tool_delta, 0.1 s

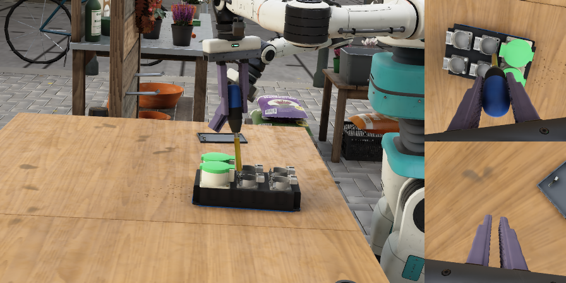R 39 527 2006, -49 85 -21, 53 48 70, 13. L 75 383 1633, 11 99 -4, -94 9 -32, 36. Base. Camera 1363, 2 27 96, 100 -6 0

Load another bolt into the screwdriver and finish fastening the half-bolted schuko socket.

R523519501491497516500 L500500499500500500490 B500500500
